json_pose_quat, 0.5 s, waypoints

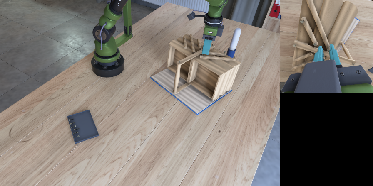R 449 140 968, 0 0 -100, 29 -96 0, 20. Camera 708 -728 1533, -41 59 -69, 82 57 1
{"arm": {"position": [0.449, 0.140, 0.968], "rotation": [0.002, -0.989, -0.148, 0.001], "gripper": 0.020}}

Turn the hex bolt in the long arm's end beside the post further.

{"arm": {"position": [0.439, 0.134, 0.954], "rotation": [-0.001, -0.975, -0.221, 0.000]}}
